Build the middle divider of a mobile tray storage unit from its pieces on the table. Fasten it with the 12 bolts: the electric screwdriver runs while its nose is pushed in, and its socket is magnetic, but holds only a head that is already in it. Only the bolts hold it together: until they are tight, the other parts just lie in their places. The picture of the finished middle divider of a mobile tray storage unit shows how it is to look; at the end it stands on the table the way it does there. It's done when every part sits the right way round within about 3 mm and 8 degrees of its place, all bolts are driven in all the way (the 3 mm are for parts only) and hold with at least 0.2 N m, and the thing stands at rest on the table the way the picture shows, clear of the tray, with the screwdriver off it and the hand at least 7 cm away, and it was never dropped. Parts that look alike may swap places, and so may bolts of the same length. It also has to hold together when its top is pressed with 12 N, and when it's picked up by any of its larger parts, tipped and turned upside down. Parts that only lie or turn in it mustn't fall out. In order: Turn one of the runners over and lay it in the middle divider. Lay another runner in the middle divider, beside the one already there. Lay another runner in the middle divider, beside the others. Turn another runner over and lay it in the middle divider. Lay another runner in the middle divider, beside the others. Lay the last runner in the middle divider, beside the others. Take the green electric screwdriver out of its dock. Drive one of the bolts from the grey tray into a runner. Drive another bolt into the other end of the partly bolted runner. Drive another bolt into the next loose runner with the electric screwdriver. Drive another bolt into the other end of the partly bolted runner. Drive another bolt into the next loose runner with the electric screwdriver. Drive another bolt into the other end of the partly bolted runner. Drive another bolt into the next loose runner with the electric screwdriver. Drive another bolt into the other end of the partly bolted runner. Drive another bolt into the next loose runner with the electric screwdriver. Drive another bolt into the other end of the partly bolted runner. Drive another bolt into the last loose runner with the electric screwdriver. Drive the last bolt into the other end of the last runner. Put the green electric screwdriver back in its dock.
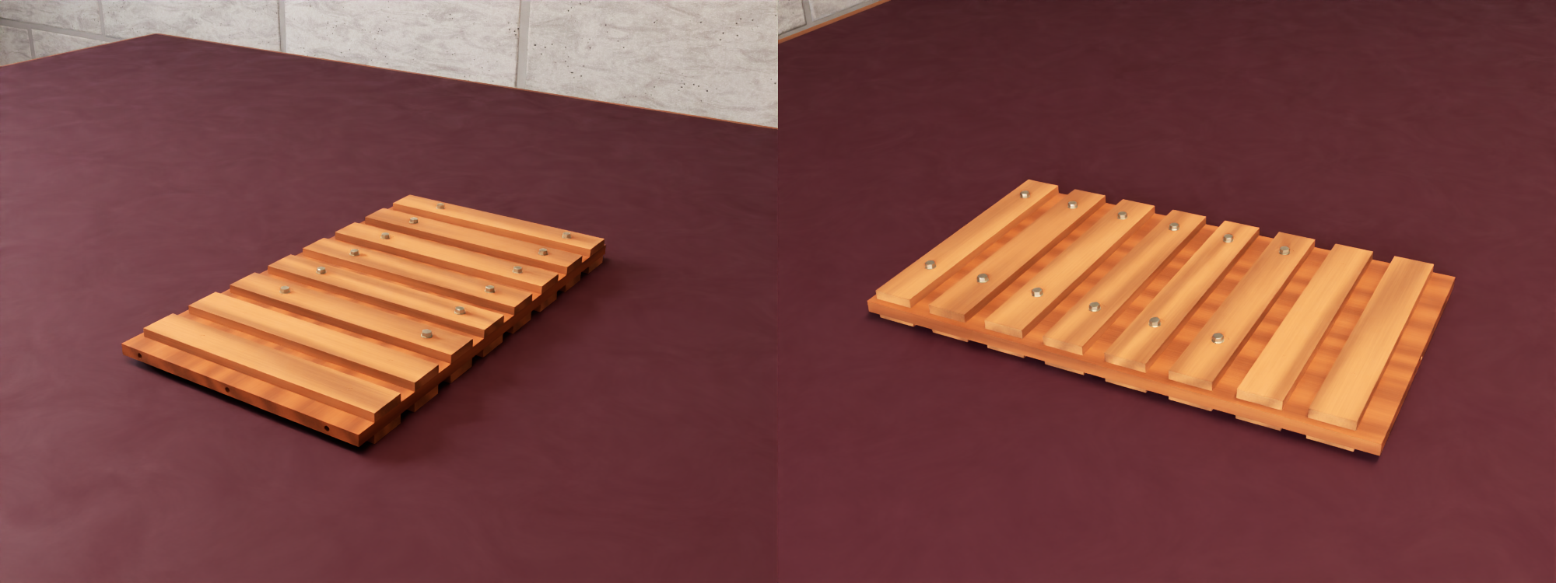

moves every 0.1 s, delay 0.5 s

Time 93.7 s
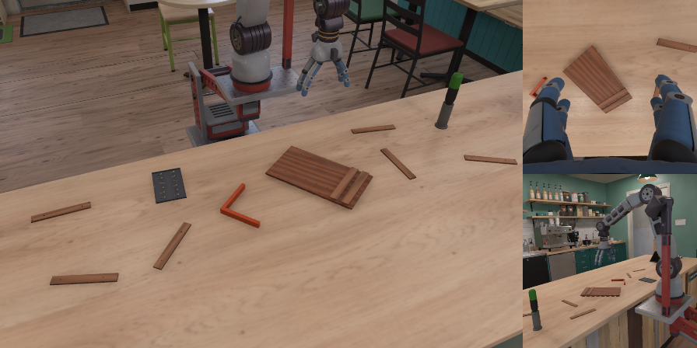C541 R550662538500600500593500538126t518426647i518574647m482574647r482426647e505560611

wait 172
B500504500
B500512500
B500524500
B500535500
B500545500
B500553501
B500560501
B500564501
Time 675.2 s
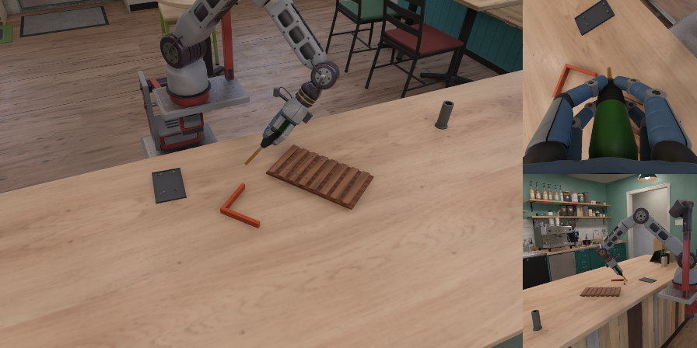C541 R507693513437577488508521597007t520490645i518513646m482513645r482488645e488586564

R452516505506494512500i501478489m501480490r501522489
R454516504505496510500i501478489m501480490r501522489
R459516504504497508500i501478489m501480490r501522489
R466514503503497506500i501478489m501480490r501522489
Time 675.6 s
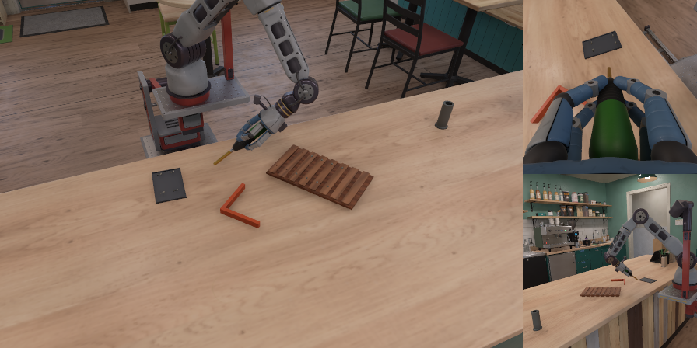C541 R485699515423563486492513599007t520490645i518513646m482513645r482488645e487587562

R476511503502498504500i501478489m501480490r501522489
R484509502502499503500i501478489m501480490r501522489
R490508501501500502500i501478489m501480490r501522489
R493508500501500501500i501478489m501480490r501522489
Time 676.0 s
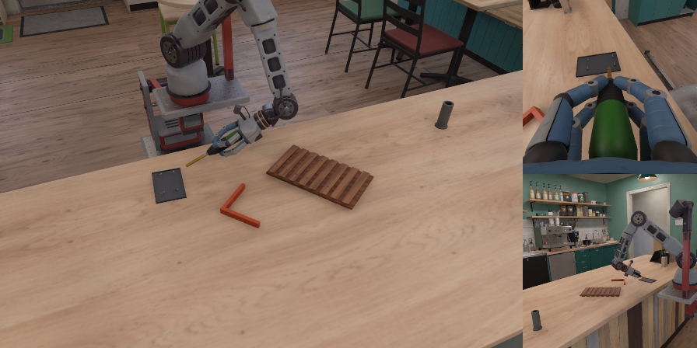C541 R465706516415550484483504598007t520490645i518513646m482513645r482488645e487590556

R496505501i501478489m501480490r501522489
Ri501478489m501480490r501522489
R500500500i501478489m501480490r501522489
Ri501478489m501480490r501522489
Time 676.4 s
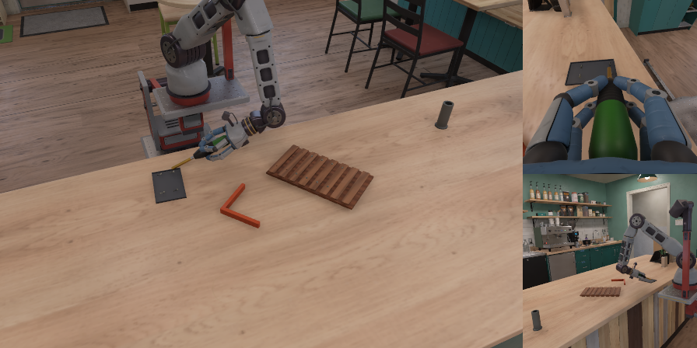C541 R455711517413546483480499598007t520490645i518513646m482513645r482488645e487594552

Ri501478489m501480490r501522489
Ri501478489m501480490r501522489
Ri501478489m501480490r501522489
Ri501478489m501480490r501522489
Ri501478489m501480490r501522489
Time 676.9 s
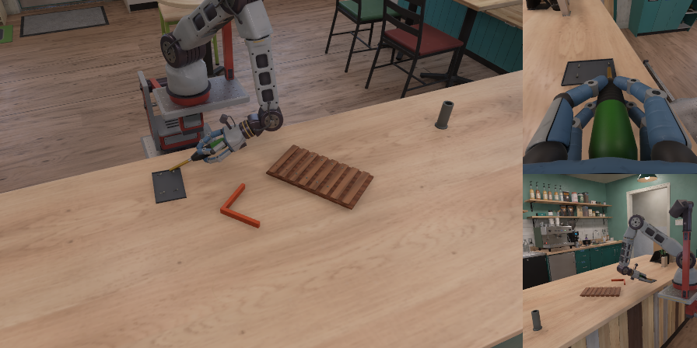C541 R454713517413545483481499598007t520490645i518513646m482513645r482488645e487595550

Ri501478489m501480490r501522489
Ri501478489m501480490r501522489
Ri501478489m501480490r501522489
Ri501478489m501480490r501522489
Ri501478489m501480490r501522489
Ri501478489m501480490r501522489
Ri501478489m501480490r501522489
Ri501478489m501480490r501522489
Ri501478489m501480490r501522489
Ri501478489m501480490r501522489
Ri501478489m501480490r501522489
R498500500500499500500i501478489m501480490r501522489
R496500500i501478489m501480490r501522489
R494500500500498500500i501478489m501480490r501522489
R494500501i501478489m501480490r501522489
R494501501500499500500i501478489m501480490r501522489
R495501500i501478489m501480490r501522489
R496502499i501478489m501480490r501522489
R496503499i501478489m501480490r501522489
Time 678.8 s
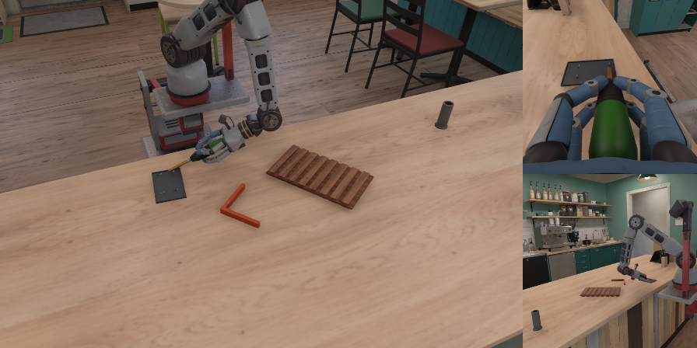C541 R453713517413545482479499598007t520490645i518513646m482513645r482488645e487595550

R497504499i501478489m501480490r501522489
R497503499i501478489m501480490r501522489
R496501499i501478489m501480490r501521489
R494499499i501478489m501480490r501521489
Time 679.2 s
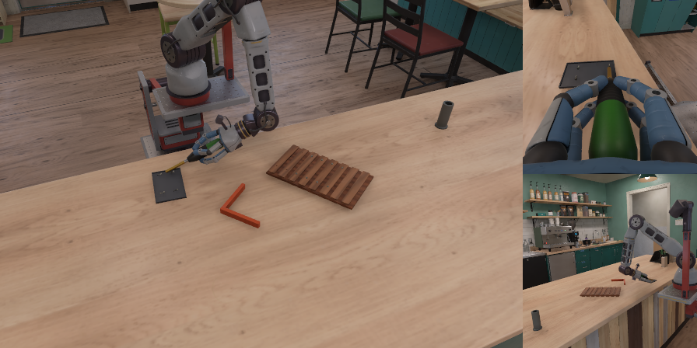C541 R450714517413545481478499598007t520490645i518513646m482513645r482488645e486595549

R494499500i501478489m501480490r501521489
R494499500i501478489m501480490r501521489
R494499500i501478489m501480490r501521489
R495499500i501478489m501480490r501521489
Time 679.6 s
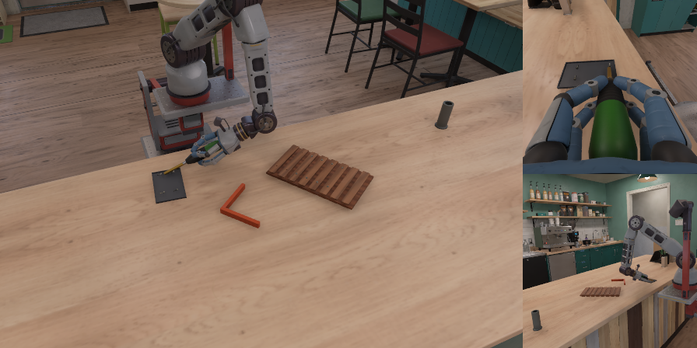C541 R449716517413545481478499598007t520490645i518513646m482513645r482488645e486596548

R496500501i501478489m501480490r501521489
R496499500i501478489m501480490r501521489
R497499500i501478489m501480490r501521489
R497499500i501478489m501480490r501521489
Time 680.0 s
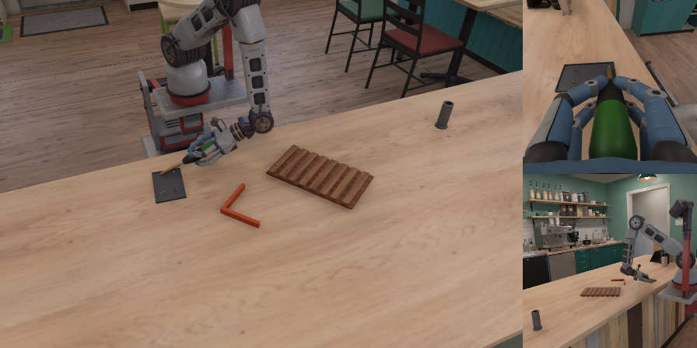C541 R446715517413545481478499598007t520490645i518513646m482513645r482488645e485596547

R498500500i501478489m501480490r501521489
R498500500i501478489m501480490r501521489
R498499500i501478489m501480490r501521489
R497499500i501478489m501480490r501521489
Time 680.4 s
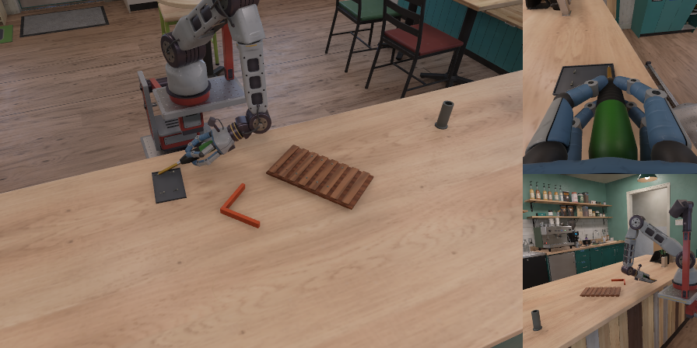C541 R444715517413545481478499598007t520490645i518513646m482513645r482488645e484596546

R497499500i501478489m501480490r501521489
R498500499i501478489m501480490r501521489
R500500500i501478489m501480490r501521489
R501500500i501478489m501480490r501521489
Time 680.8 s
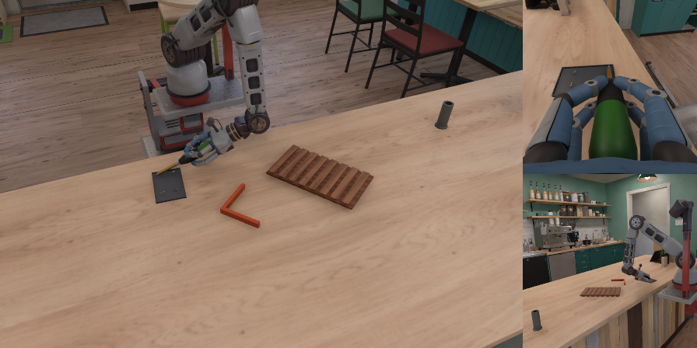C541 R443716517413545481478499598007t520490645i518513646m482513645r482488645e483596546

Ri501478489m501480490r501521489
Ri501478489m501480490r501521489
Ri501478489m501480490r501521489
Ri501478489m501480490r501521489
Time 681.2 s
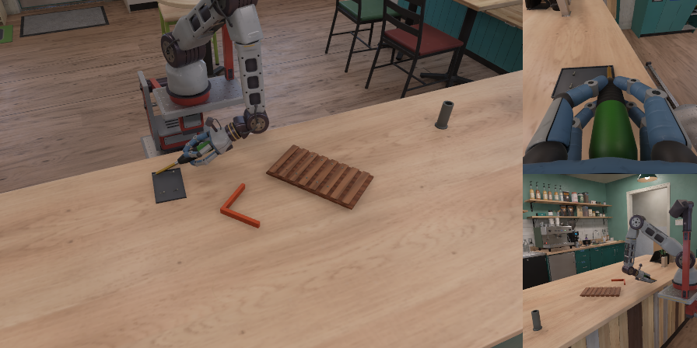C541 R443715516413545481478499598007t520490645i518513646m482513645r482488645e483596546

Ri501478489m501480490r501521489
R499498500i501478489m501480490r501521489
R499497500i501478489m501480490r501521489
R499496500i501478489m501480490r501521489
R500496500i501478489m501480490r501521489
R501496500i501478489m501480490r501521489
R503497500i501478489m501480490r501521489
R507498502i501478489m501480490r501521489
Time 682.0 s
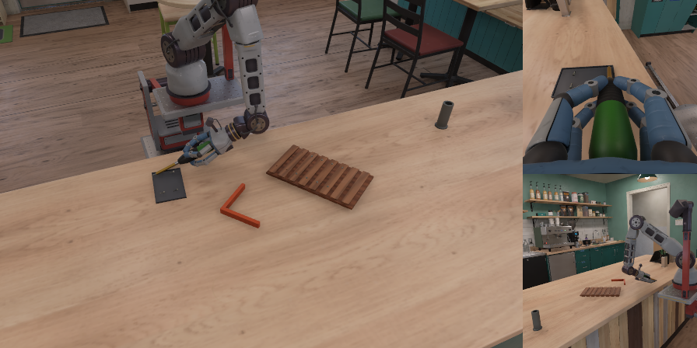C541 R443715516413545481478499598007t520490645i518513646m482513645r482488645e483596546

R510499503i501478489m501480490r501521489
R512499503i501478489m501480490r501521489
R510500502i501478489m501480490r501521489
Ri501478489m501480490r501521489
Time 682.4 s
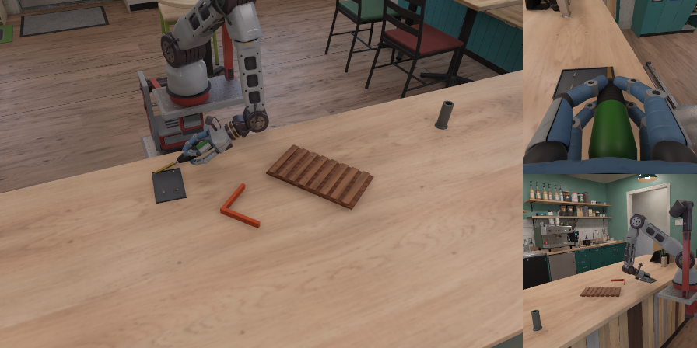C541 R442714516413545481478499598007t520490645i518513646m482513645r482488645e482594546

R502499500i501478489m501480490r501521490
Ri501478489m501480490r501521490
Ri501478489m501480490r501521489
Ri501478489m501480490r501521489
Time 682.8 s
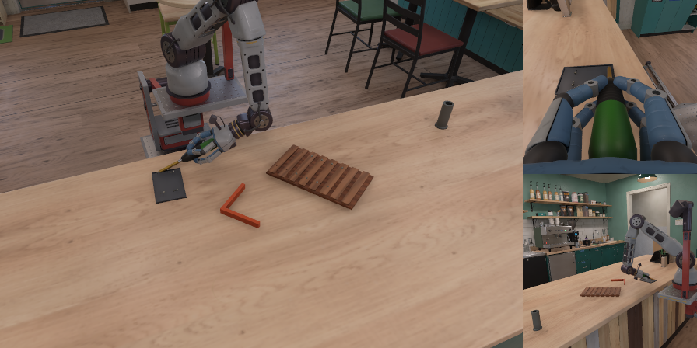C541 R446714517413545481478499598007t520490645i518513646m482513645r482488645e484594548

Ri501478489m501480490r501521489
Ri501478489m501480490r501521489
Ri501478489m501480490r501521489
Ri501478489m501480490r501521489
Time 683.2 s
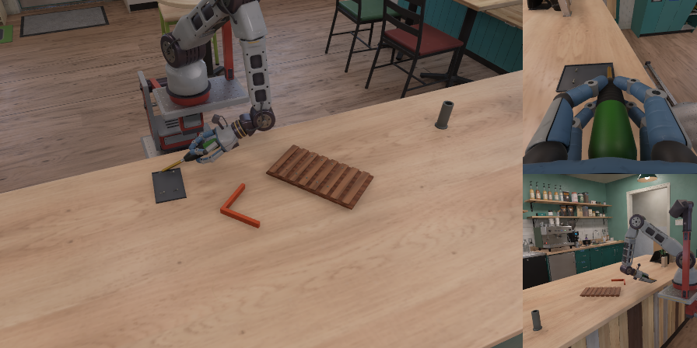C541 R448714518413545481478499598007t520490645i518513646m482513645r482488645e485595549

Ri501478489m501480490r501521489
Ri501478489m501480490r501521489
Ri501478489m501480490r501521489
Ri501478489m501480490r501521489
Ri501478489m501480490r501521489
Ri501478489m501480490r501521489
Ri501478489m501480490r501521489
Ri501478489m501480490r501522489
Ri501478489m501480490r501522489
Ri501478489m501480490r501521489
Ri501478489m501480490r501521489
R500497500i501478489m501480490r501521489
R501494501i501478489m501480490r501522489
R503490501500500499500i501478489m501480490r501522489
R505487500499500498500i501478489m501480490r501522489
R511483500499501496500i501478489m501480490r501521489
R519480499499501494500i501478489m501480490r501521489
R528477498498502491500i501478489m501480490r501522489
R535475498497504488500i501478489m501480490r501522489
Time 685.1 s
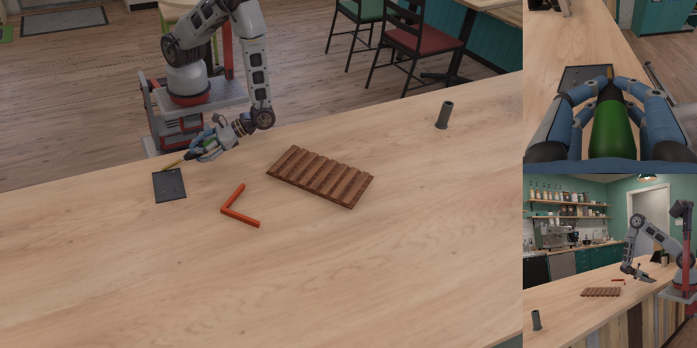C541 R448712518413545481478499598007t520490645i518513646m482513645r482488645e484594549

R541474498496505485500i501478489m501480490r501522489
R545474496496506482500i501478489m501480490r501521489
R546474495496508478500i501478489m501480490r501521489
R546473494496510475500i501478489m501480490r501521489
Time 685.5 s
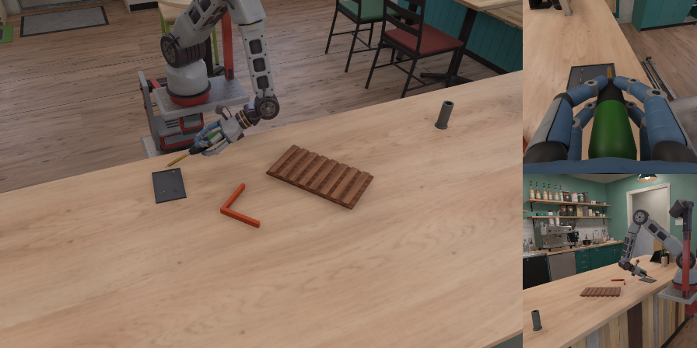C541 R454705518416551481479502598007t520490645i518513646m482513645r482488645e482587555

R545475493497511473500i501478489m501480490r501522489
R545477492498513472500i501478489m501480490r501522489
R545481491499515471500i501478489m501480490r501522489
R546485491500515471500i501478489m501480490r501521489
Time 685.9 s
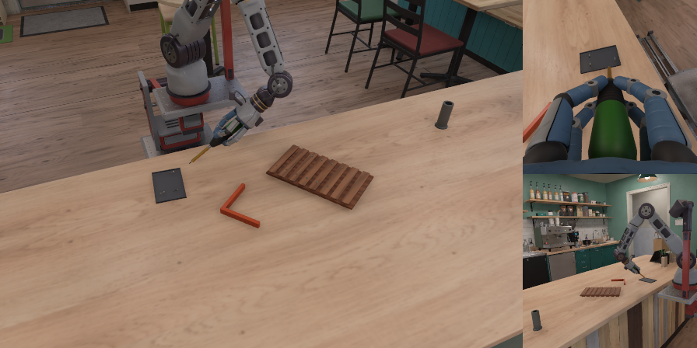C541 R472695517429569484488511599007t520490645i518513646m482513645r482488645e476578565

R546491492501514473500i501478489m501480490r501521489
R545496493502513476500i501478489m501480490r501522489
R540501494502511481500i501478489m501480490r501522489
R533505495502508487500i501478489m501480490r501522489
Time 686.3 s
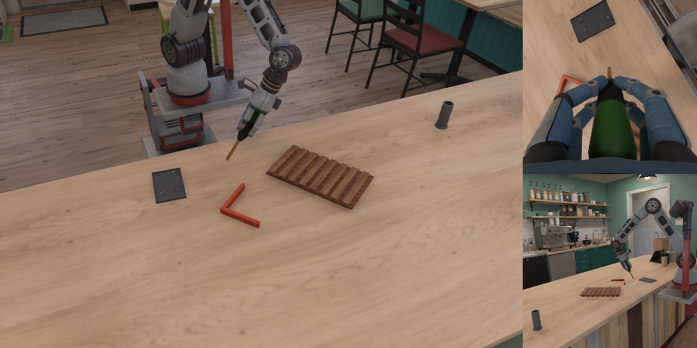C541 R492686514458590491511515598007t520490645i518513646m482513645r482488645e468571572

R524507497502505491500i501478489m501480490r501521489
R516508498501503494500i501478489m501480490r501522489
R509507499i501478489m501480490r501522489
R505507500501501498500i501478489m501480490r501522489
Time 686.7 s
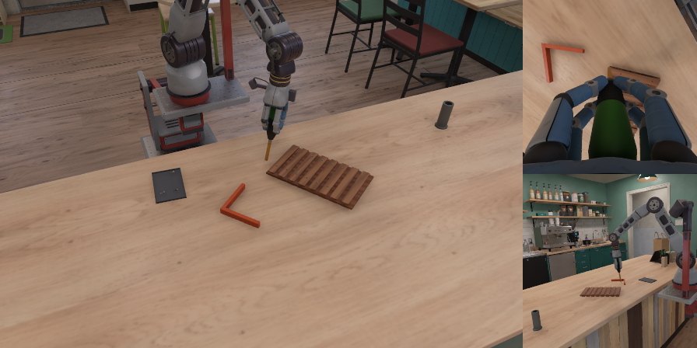C541 R512683511492600497534505594007t520490645i518513646m482513645r482488645e464569572

R502504500i501478489m501480490r501522489
Ri501478489m501480490r501522489
Ri501478489m501480490r501522489
Ri501478489m501480490r501522489
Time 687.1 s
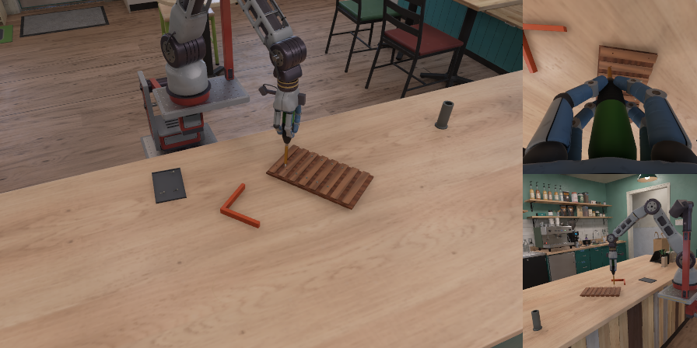C541 R522686510504600500540499591007t520490645i518513646m482513645r482488645e467571569

Ri501478489m501480490r501522489
Ri501478489m501480490r501522489
Ri501478489m501480490r501522489
Ri501478489m501480490r501522489
Ri501478489m501480490r501522489
R499500500i501478489m501480490r501522489
R498501501i501478489m501480490r501522489
R497501502i501478489m501480490r501522489
R498501502i501478489m501480490r501522489
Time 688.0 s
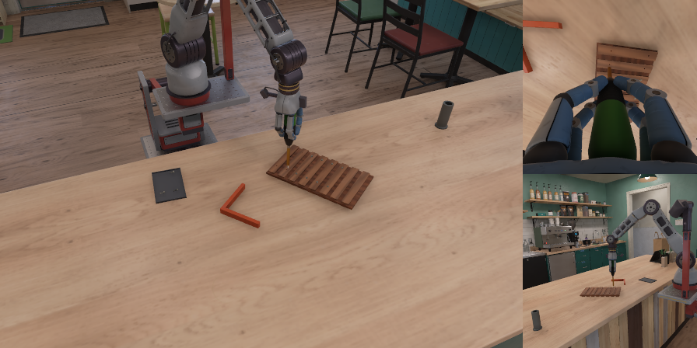C541 R523688510505600500541498591007t520490645i518513646m482513645r482488645e467572568

R498502501i501478489m501480490r501522489
R499502500i501478489m501480490r501522489
R500501500i501478489m501480490r501522489
R500501500i501478489m501480490r501522489
R500501500i501478489m501480490r501522489
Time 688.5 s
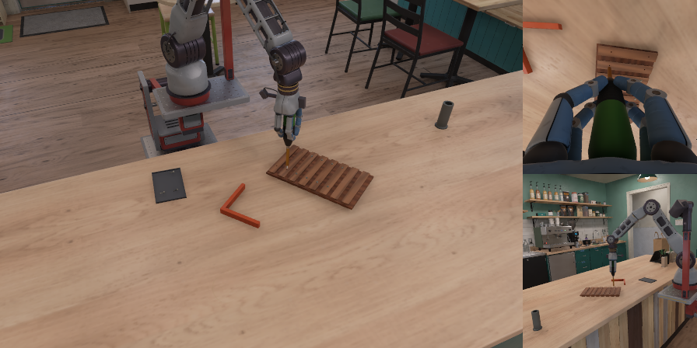C541 R522688511505600500541498591007t520490645i518513646m482513645r482488645e467572568

R500502500i501478489m501480490r501522489
R500502500i501478489m501480490r501522489
R500502500i501478489m501480490r501522489
R500502500i501478489m501480490r501522489
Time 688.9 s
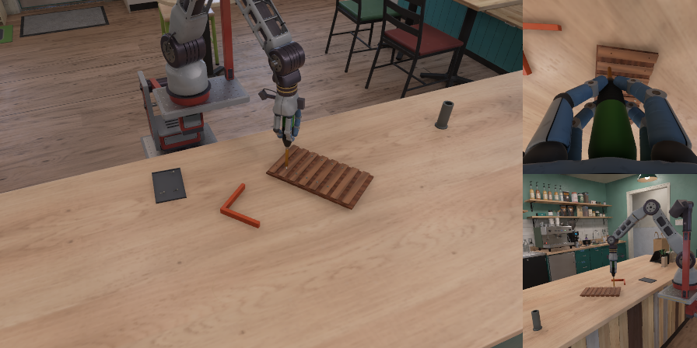C541 R521690511505600500541498591007t520490645i518513646m482513645r482488645e467572568

R500502500i501478489m501480490r501522489
R500501500i501478489m501480490r501522489
R500501500i501478489m501480490r501522489
R500502500i501478489m501480490r501522489
